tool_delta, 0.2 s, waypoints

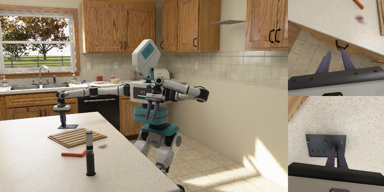R -677 578 2076, 1 100 8, -100 1 8, 8. L 34 423 1663, -26 91 -33, -79 0 61, 40. Base. Camera 594, 0 16 99, 100 1 0

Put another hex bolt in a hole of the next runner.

R500500501500500500492 L500500500 B500500500
